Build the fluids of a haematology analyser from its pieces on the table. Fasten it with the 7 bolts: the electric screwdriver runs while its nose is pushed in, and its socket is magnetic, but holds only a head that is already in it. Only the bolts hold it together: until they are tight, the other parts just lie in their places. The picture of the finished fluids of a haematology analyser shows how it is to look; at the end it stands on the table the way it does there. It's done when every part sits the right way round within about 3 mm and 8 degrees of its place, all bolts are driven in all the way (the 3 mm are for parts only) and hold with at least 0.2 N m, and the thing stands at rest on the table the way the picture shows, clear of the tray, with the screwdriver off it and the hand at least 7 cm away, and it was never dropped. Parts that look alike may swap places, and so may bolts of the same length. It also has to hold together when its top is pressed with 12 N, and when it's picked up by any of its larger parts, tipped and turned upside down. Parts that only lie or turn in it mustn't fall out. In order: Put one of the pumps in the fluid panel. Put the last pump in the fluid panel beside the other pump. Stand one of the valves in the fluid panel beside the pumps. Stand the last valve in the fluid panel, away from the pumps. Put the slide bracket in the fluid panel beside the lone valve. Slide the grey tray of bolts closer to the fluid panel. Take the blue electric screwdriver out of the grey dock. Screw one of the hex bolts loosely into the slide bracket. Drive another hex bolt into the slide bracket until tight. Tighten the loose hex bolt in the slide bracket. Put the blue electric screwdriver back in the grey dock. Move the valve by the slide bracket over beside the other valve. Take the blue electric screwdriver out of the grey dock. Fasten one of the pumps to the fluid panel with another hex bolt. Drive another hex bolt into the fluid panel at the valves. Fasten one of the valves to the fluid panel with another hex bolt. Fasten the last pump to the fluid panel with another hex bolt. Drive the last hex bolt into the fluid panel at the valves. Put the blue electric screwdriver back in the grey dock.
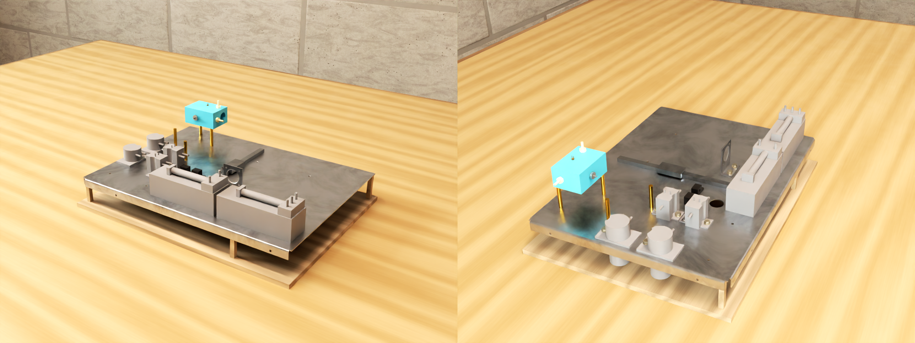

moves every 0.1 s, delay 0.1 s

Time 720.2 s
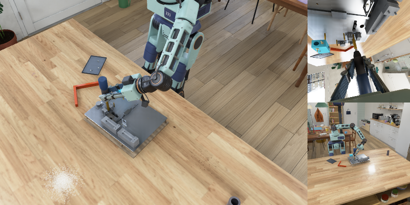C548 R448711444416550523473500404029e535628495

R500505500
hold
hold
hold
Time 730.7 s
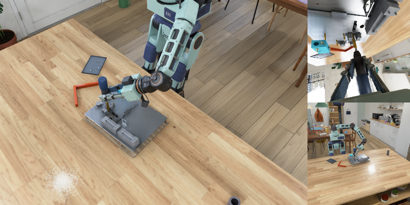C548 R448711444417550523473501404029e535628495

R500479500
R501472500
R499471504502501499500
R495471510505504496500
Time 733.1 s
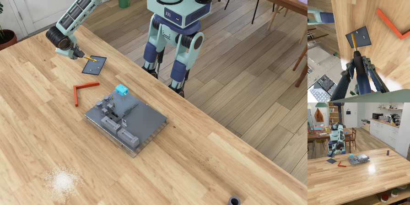C548 R398718521501580560473558423029e462618518

R487529517496503492500
R493526509497501496500
R498519503
R499512501499500500500
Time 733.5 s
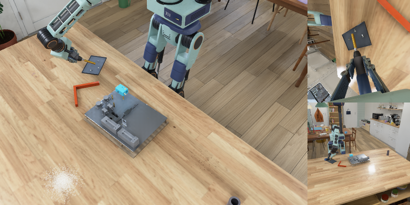C548 R394730526510582556476557421029e453628523

R499506499
hold
hold
hold
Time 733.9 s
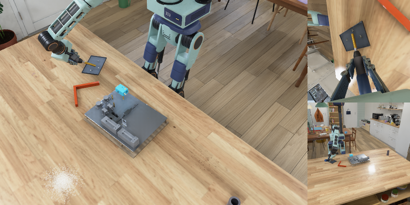C548 R394732526510582556476557421029e453630523

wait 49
R500500500
R501502499501498500500
R503505498501497500500
R504508496500496500500
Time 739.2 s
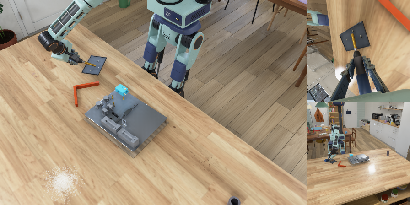C548 R394732526510582557478557421029e454630522

R505508497500496500500
R505505498
R505502500
R505500500499500501500
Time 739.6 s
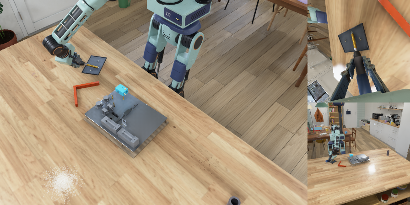C548 R396735525507582557481558420029e455630521

R505500499499499501500
R505500497500497501500
R503500495500495501500
R502500494500494501500
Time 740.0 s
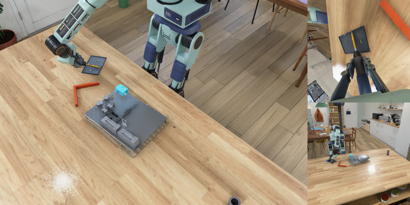C548 R398735524506582557483557420029e457628520

R502500494500494501500
R502500494500494501500
R502500495500493501500
R503500494500493500500
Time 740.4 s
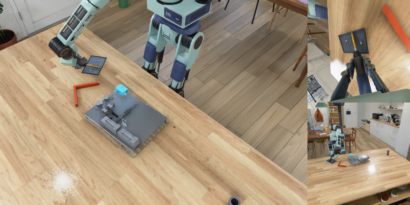C548 R399735522500582557492557418029e460625517

R503501494500494500500
R503500494499494501500
R503500494499494501500
R503500494499494501500
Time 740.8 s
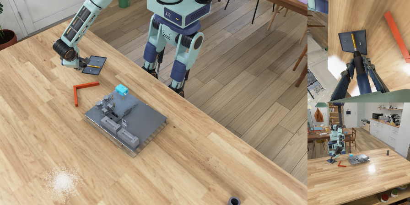C548 R400735519494582557501557418029e463623515

R503501494500494500500
R503501494499494500500
R503500494499494501500
R504500493499492501500
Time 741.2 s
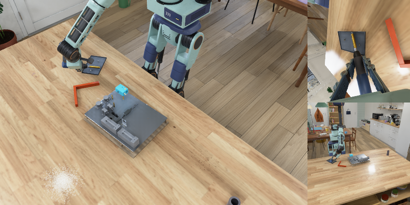C548 R401735517488582556509557419029e466621513

R505500491499490501500
R507500490499488500500
R508500489499487500500
R509500488500486501500
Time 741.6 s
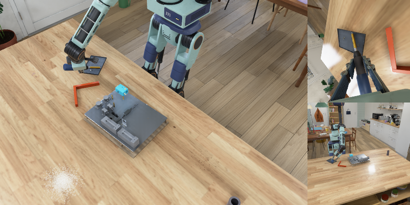C548 R404735513479582553523557421029e472616510

R510500488500486501500
R510500490499486500500
R510500493499487500500
R508500500499491500500
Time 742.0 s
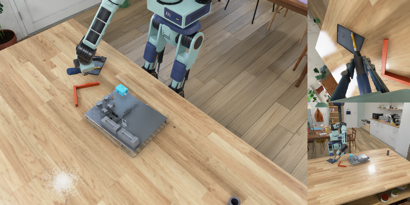C548 R408735508467582547540557429029e480611508

R506500507499496500500
R504500512499498500500
R504500514
R503500515
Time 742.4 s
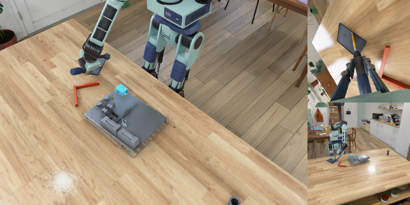C548 R411735512464582544546557432029e482607508

R503500516500500501500
R504501516500499501500
R505500514
R504500515499499501500
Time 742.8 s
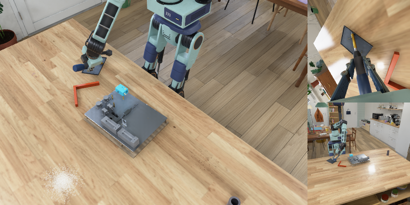C548 R412736519463582544546557433029e483605508

R504500515
R504500515499499500500
R504500513
R503501509500499500500
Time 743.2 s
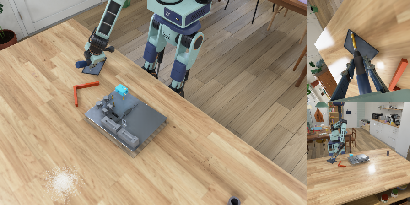C548 R414735525462582543548557433029e485603509

R501501504501500500500
hold
R500500501
hold
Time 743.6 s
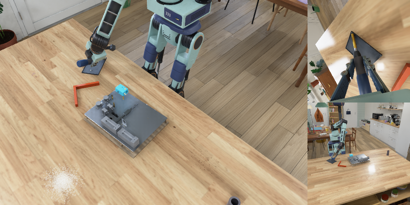C548 R414736527463582544548558434029e484603509

hold
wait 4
R501500500500498500500
R502500499500497500500
R503500499499497500500
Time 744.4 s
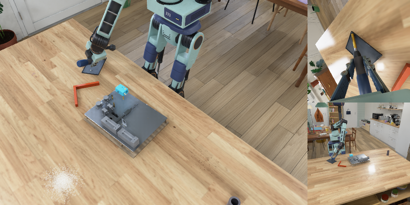C548 R415736527462582544549558435029e485603508

R504500499499497500500
R504500499500496500500
R504501499500497500500
R504500499500497500500
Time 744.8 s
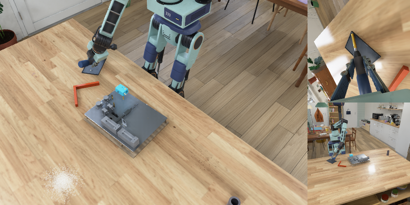C548 R416736526460582541553558438029e488603507

R504500499499497500500
R504500500499497499500
R503501501498497498500
R502501502497497495500
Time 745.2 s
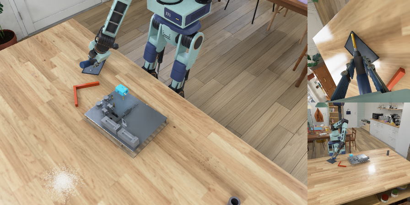C548 R417736525458582539557557441029e489602507

R501501503495496491500
R501501503494495489500
R501501503493494488500
R501501502493494488500
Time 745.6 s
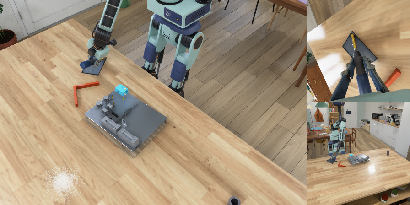C548 R417736526466589531568545442029e478594518

R501501502493494488500
R501501502493494487500
R500501502493494487500
R500501502492495488500
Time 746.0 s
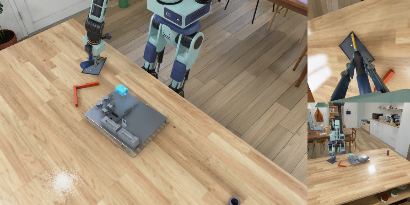C548 R417736525481596520580527446029e463590534

R501500502492494488500
R501500502492494488500
R501500502493494487500
R501501502493494487500
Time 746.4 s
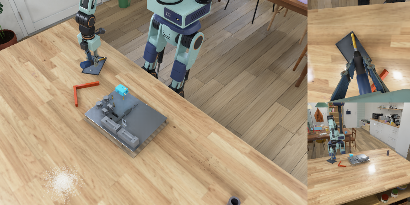C548 R417736526497599510588507453029e450591552

R501501502493494488500
R501500501493494488500
R501500501493494488500
R501500501493495487500
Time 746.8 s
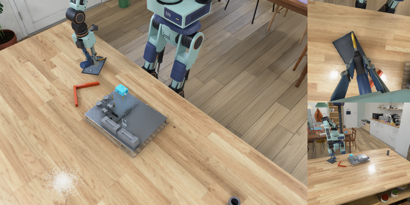C548 R417736526514599501592487462029e442597565

R500500501493495487500e483526530
R500500501492494488500
R500500501492494488500
R500500501493494488500
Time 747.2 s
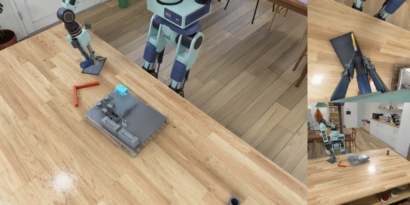C548 R417735526532594494590467473029e435608575

R500501500493494487500
R500500500493494488500
R500500501493495489500
R500499501495496491500
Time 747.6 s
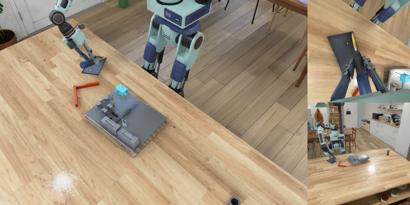C548 R417736526550586490585449485029e431621578

R500499500496497494500
R499497499498498497500
R497494498499500499500
R495489499500504500500
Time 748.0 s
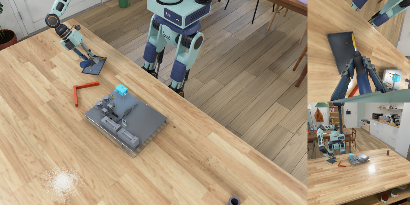C548 R416735526557581488581442491029e431625578

R494484501500507500500
R494484502500507500500
R495488502500506499500
R497493501
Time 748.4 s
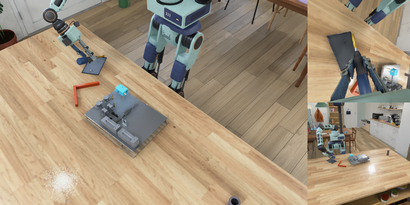C548 R414729526556581484580442483029e431621581

hold
hold
hold
hold
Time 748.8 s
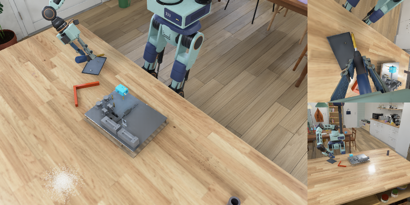C548 R413728526556581483579441482029e431621582

hold
hold
hold
hold
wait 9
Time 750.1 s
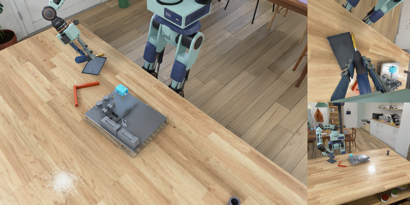C548 R413728526556581483579441482029e431621582

hold
hold
hold
hold
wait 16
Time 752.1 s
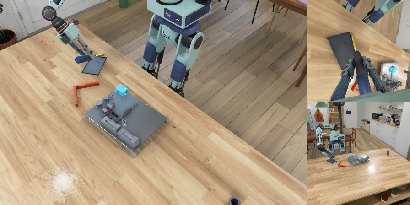C548 R413728526556581483579441482029e431621582

hold
hold
hold
hold
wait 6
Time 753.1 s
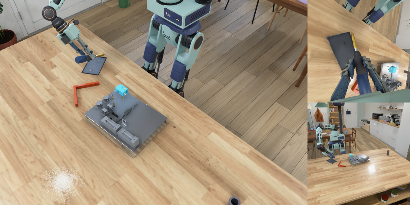C548 R413728526556581483579441482029e431621582

hold
hold
hold
hold
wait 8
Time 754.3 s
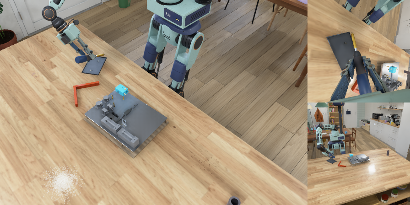C548 R413728526556581483579441482029e431621582

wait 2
R500497498500500502500
R502493497501500505500
R504485493504501509500
R506477488506502513500
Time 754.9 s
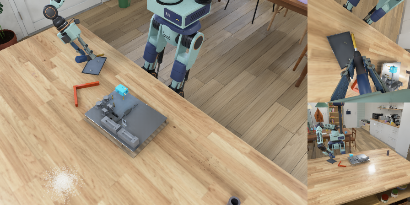C548 R414725525550585484583448480029e433613581

R509471480506501519500
R512468472506501523500
R515467466503501524500
R516470464500500523500
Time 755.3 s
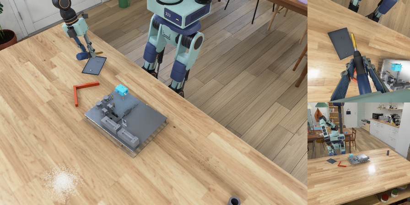C548 R419713513519598490595479475029e448587571

R517473463496499521500
R518474462493499519500
R518475461491498517500
R519476460490497516500
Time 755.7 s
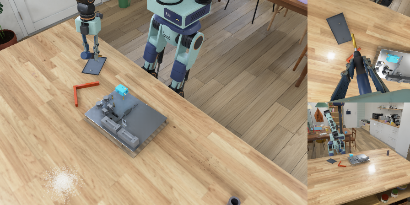C548 R427702497489598481597506477029e467570562

R520478458487496514500
R520480458485495512500
R520482457483494509500
R521485456482492507500
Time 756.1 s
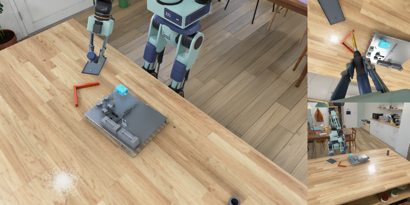C548 R435694481475589462596519480029e479564555

R522488456480491504500e512500483
R523490456477489500500e495507488
R520495459476488496500
R520502462476486492500
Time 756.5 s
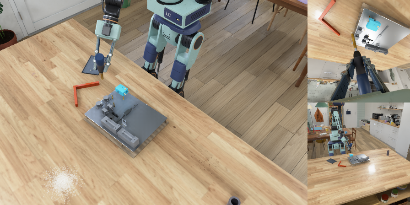C548 R446690459482569429598515490029e482566547

R516509470479487490500
R512517479484489489500
R506520488490493493500
R501522496495497497500
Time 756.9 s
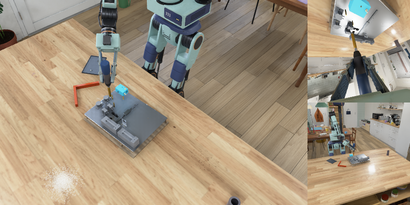C548 R452696449503550414600500504029e463581545

R499518501
R499514502
R498508501
R499503501
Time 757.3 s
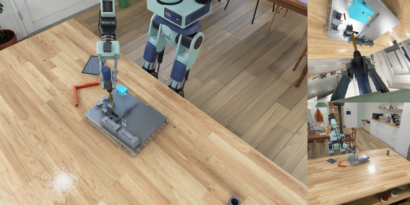C548 R452702449504549413600500505029e459587543

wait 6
R500499500
hold
hold
hold
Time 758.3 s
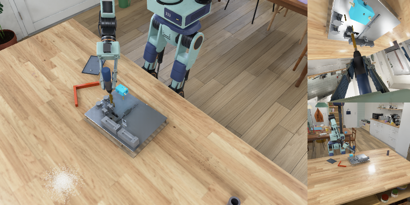C548 R451702449504549413600500504029e459587543

hold
hold
hold
hold
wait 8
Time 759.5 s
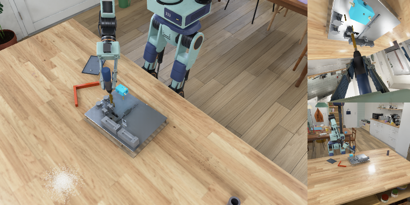C548 R451702449504549413600500504029e459587543

hold
hold
hold
hold
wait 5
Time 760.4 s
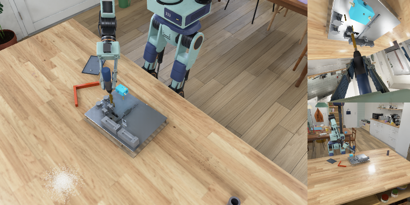C548 R451702449504549413600500504029e459587543

hold
hold
hold
hold
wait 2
